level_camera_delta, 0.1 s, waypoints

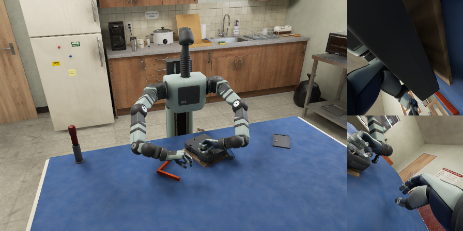R 45 754 986, 58 81 -7, 80 -59 -10, 18, tips 13 24 105, 20 55 105, 5 54 106, -8 34 56. L 116 790 1143, -85 34 -40, 43 0 -90, 0, tips 15 -33 90, 16 -46 91, 6 -37 57, -9 -35 52. Base. Camera 1615, -1 44 90, 100 3 0

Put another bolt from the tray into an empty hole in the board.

R500500501t500500500i500500500m500501500r500500500 L500500500t500502500i500498500m500500499r500500499 B500499500
